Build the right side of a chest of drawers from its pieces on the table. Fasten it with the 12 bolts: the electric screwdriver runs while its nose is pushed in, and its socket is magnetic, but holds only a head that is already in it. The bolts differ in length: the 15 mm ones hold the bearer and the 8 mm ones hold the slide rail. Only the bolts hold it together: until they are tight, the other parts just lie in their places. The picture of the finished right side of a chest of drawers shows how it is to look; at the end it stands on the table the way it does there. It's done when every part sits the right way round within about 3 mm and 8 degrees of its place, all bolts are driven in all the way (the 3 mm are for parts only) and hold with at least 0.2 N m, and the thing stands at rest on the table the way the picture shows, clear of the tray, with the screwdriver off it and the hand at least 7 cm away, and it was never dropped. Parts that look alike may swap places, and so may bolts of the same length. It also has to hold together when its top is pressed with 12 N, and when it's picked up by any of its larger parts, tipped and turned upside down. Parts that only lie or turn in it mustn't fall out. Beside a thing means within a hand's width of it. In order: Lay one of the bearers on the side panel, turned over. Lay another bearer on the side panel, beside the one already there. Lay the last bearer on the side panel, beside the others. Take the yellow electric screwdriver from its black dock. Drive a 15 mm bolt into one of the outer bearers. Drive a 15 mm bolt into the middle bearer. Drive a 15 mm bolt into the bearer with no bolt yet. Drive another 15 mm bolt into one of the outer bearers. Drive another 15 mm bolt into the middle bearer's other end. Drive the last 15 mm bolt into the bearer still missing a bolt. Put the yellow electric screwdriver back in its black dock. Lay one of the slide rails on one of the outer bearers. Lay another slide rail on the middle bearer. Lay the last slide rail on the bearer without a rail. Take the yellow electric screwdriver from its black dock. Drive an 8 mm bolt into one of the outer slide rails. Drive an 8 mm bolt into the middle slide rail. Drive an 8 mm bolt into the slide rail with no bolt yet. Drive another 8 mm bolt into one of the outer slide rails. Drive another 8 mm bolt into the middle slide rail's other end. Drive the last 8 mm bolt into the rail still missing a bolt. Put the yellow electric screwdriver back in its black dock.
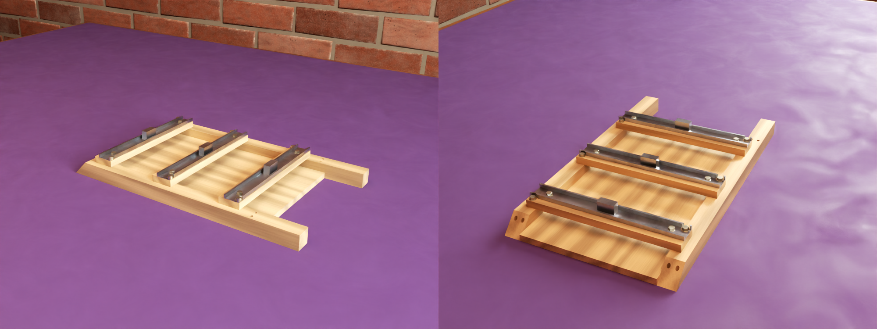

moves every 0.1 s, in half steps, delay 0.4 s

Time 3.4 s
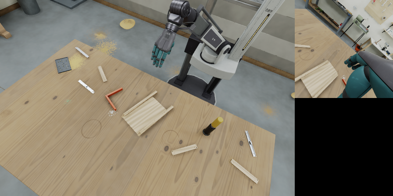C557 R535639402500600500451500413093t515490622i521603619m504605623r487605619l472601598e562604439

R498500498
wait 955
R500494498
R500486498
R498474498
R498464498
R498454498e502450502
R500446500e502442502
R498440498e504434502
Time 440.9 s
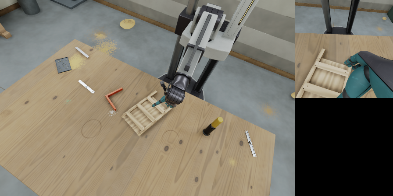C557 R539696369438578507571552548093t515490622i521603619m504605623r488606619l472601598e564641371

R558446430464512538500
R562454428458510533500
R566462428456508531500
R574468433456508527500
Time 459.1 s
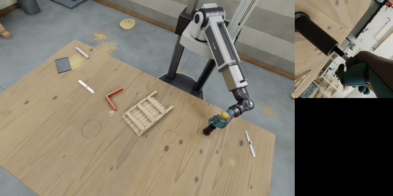C557 R602690345402512517485513402000t536564603i519531573m506528574r492526569l480527569e647669387

R404488534495522456500i500500485
R396496538493522452500
R390500545489524453500
R389500549485526453500
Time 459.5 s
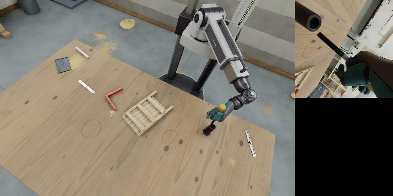C557 R590680350408530525479515404000t536564603i519531573m505529574r492526569l480527569e635654388

R389502549483528453500
R389504549481530453500
R389504547477530455500
R391502547475532457500l501500482
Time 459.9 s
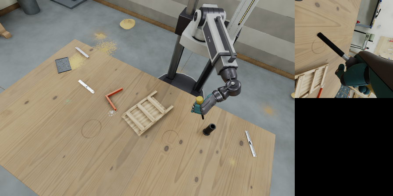C557 R568682360429560536468518407000t536564603i519531573m505529574r492526569l480527569e611642393

R391502549474532460500i501500486m500499500
R389506551470534462500
R389504551468536464500
R389502553468538464500l502500482
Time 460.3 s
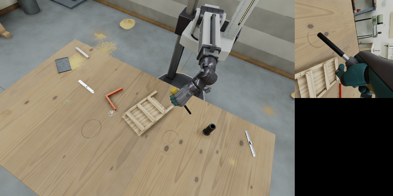C557 R547684370462585537453517413000t536564603i519531573m505529574r492526569l480527569e583635401

R391504555466538466500
R393508556464540468500
R393510554462542470500
R389512553460544472500
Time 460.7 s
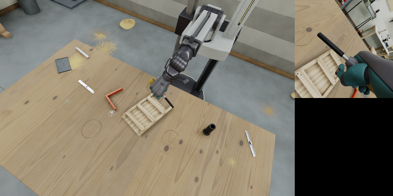C557 R525685380496597522436514424000t536564603i519531573m505528574r492526569l480527569e555632413

R389512553460544474500
R391514553461544476500
R395516552461546478500
R397518554461548478500
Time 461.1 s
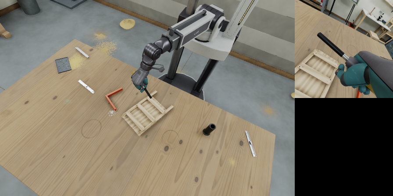C557 R503687391521597492419513442000t536564603i519531573m505528574r492526569l480527569e532636430

R399516554459550480500i500499487
R399514554459550482500
R401510554459552484500l503500482
R403510552459552486500
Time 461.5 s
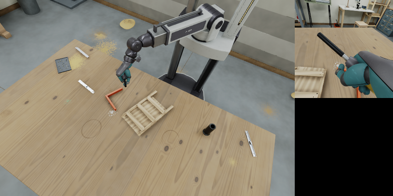C557 R481690401529585456407516468000t536564603i519531573m505528574r492526569l480527569e513644446

R405514552459554488500r499503487
R409516550459554488500
R413514547459554490500i501499487l502500482
R416514543461552490500
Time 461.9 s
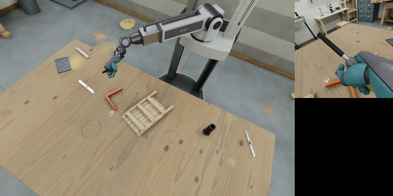C557 R459692411516562423403523498000t536564603i519531573m505528574r492526569l480527569e502653460

R426512538465548492500
R434512532470544494500i501499488
R447508521476536495500
R461506512482528497500
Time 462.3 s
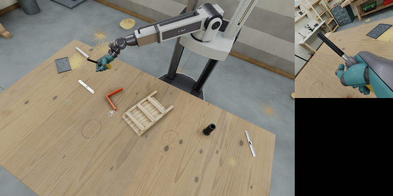C557 R439694422488535407410535525000t536564603i519531573m505528574r491526568l480527569e495664468

R480502503490516499500
hold
Rl502500483
R502500496504500500500
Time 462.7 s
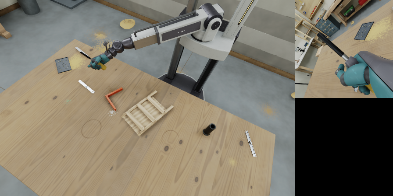C557 R426695428464517408420545540000t536564603i519531573m505528574r491526568l480527569e491670468

hold
hold
hold
Rr500504487
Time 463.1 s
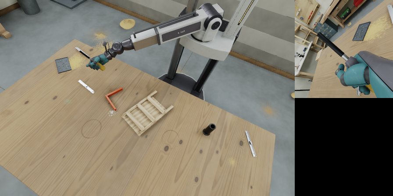C557 R425695428462516409421545541000t536564603i519531573m505528574r491526568l480527569e491671468

Ri500499489l503500483
hold
hold
hold
hold
hold
Ri501499489
hold
hold
Rl502500483
hold
hold
Ri501499490
hold
hold
hold
hold
hold
Ri500499490
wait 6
Rr499503487
Ri501499491
hold
Rl502501484
hold
hold
hold
Rr500503487
hold
hold
hold
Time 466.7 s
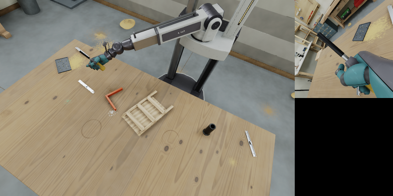C557 R425695428462517409421545541000t536564603i519531574m505528574r492526568l480527569e491671467

hold
hold
Rl502500483
hold
hold
hold
hold
hold
hold
hold
hold
hold
Rl503500483
hold
Ri500498492
hold
hold
hold
Rl502500483
hold
hold
Ri500499491
hold
hold
Ri501499491
hold
Rl502500482
hold
hold
hold
hold
hold
hold
hold
hold
hold
hold
hold
hold
hold
hold
hold
hold
hold
Ri501499492
hold
hold
hold
hold
Rl503500481
hold
hold
hold
hold
hold
hold
Rl502500482
hold
Ri500500492
hold
hold
hold
hold
hold
hold
hold
Ri501499492
hold
hold
hold
hold
hold
hold
hold
hold
hold
hold
hold
hold
hold
hold
hold
hold
Ri501498492
hold
hold
hold
Ri500499492
hold
hold
hold
hold
hold
hold
hold
hold
hold
hold
hold
hold
hold
Ri501499492
hold
hold
hold
hold
hold
hold
hold
Rl503500482
hold
hold
hold
hold
hold
Rl502500482
hold
hold
hold
hold
hold
hold
hold
hold
hold
hold
hold
hold
hold
hold
hold
hold
hold
hold
hold
hold
hold
hold
hold
hold
hold
hold
hold
hold
hold
hold
Ri500499491
hold
hold
hold
hold
hold
hold
Ri501499492
hold
hold
hold
hold
hold
hold
hold
hold
hold
hold
hold
hold
hold
hold
hold
hold
hold
hold
hold
hold
hold
hold
hold
hold
hold
hold
Rl503500483
hold
hold
hold
hold
hold
Rl502500483
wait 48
Ri500499493
hold
hold
hold
hold
hold
hold
Ri501499493
hold
hold
hold
hold
hold
hold
hold
hold
hold
hold
hold
hold
hold
hold
hold
hold
hold
hold
hold
hold
hold
hold
hold
hold
hold
hold
hold
hold
hold
hold
hold
hold
hold
hold
hold
hold
hold
hold
hold
hold
hold
hold
hold
Rl503500482
hold
hold
hold
hold
hold
Rl502500483
hold
hold
hold
hold
hold
hold
hold
hold
hold
hold
hold
hold
hold
hold
hold
B500499500
B500494500
B500486500
B500475500
B499465500
B499457499
B499450499
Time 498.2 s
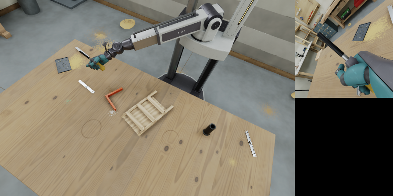C557 R424695428462517409421545541000t536564603i519531574m505528574r492526568l480527569e489671469

B499443500
B499437500
B499435499
B499433499
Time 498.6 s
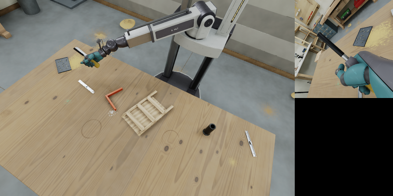C557 R410695437462517409421545541000t536564603i519531574m505528574r492526568l480527569e474671478

B499434500
B499436500
B499438500
B499444500
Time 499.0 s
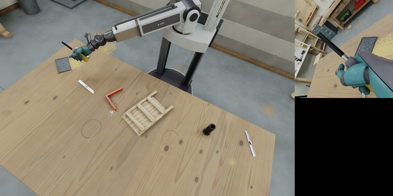C557 R387695450462517409421545542000t536564603i519531574m505528574r492526568l480527569e450671491

B500450499
B500458499
B500466500
B499476500
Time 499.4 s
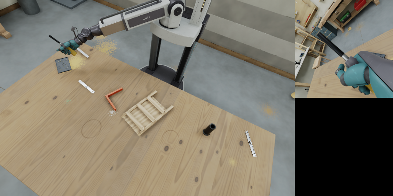C557 R364695463462517409421545541000t536564603i519531574m505528574r492526568l480527569e428671504

B499486500
hold
hold
hold
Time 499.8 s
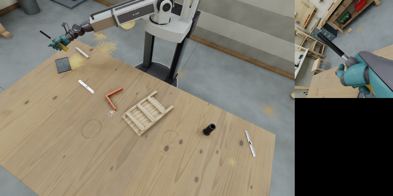C557 R349695472462517409421545541000t536564603i519531574m505528574r492526568l480527569e415671512

hold
hold
hold
hold
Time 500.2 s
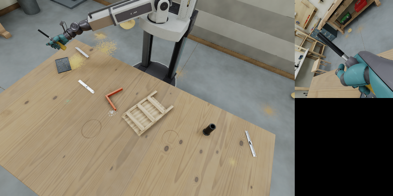C557 R348695473462517409421545542000t536564603i519531574m505528574r492526568l480527569e414671512

hold
hold
hold
hold
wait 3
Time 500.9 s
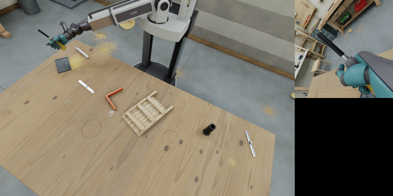C557 R348695473462517409421545542000t536564603i519531574m505528574r492526568l480527569e414671512

hold
R502498498
R516496499499492486500
R536496500498484468500
R552498503499478454500
R560500504499474448500
R566506504499472442500
R572514502496470438500
R572520500496468438500
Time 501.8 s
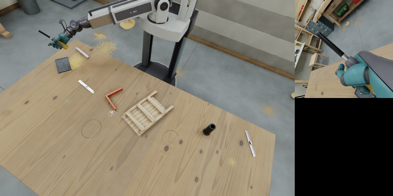C557 R355695473474521406427560533000t536564603i519531574m505528574r492526568l480527569e414665516

R574524498496466438500
R574530498496466438500
R570538498496468438500
R570542496496468440500
